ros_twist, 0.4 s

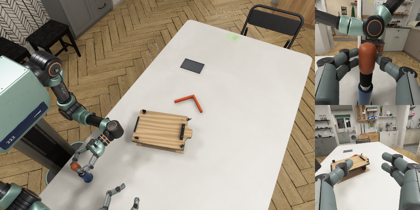R 633 -3 272, 20 98 -1, 98 -20 -2, 56, tips 0 -37 146, 12 36 147, -12 36 147. L 338 -14 180, -20 -98 -4, -98 20 1, 27, tips 0 22 145, 12 -22 146, -12 -22 146. Base. Camera 838 -58 1088, -32 46 -83, 86 50 -5

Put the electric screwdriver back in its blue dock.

right_twist: {linear: {x: 0.000, y: 0.000, z: 0.000}, angular: {x: 0.00, y: 0.00, z: 0.00}}
right_gripper: {position: 0.056}
right_thumb: {thumb_x: 0.000, thumb_y: 0.000, thumb_z: 0.000}
right_index: {index_x: 0.000, index_y: 0.000, index_z: 0.000}
right_middle: {middle_x: 0.000, middle_y: 0.000, middle_z: 0.000}
left_twist: {linear: {x: 0.000, y: 0.001, z: -0.014}, angular: {x: 0.00, y: 0.00, z: 0.00}}
left_gripper: {position: 0.012}
left_thumb: {thumb_x: 0.000, thumb_y: 0.000, thumb_z: 0.000}
left_index: {index_x: 0.000, index_y: 0.000, index_z: 0.000}
left_middle: {middle_x: 0.000, middle_y: 0.000, middle_z: 0.000}
cmd_vel: {linear: {x: 0.000, y: 0.000}, angular: {z: 0.000}}
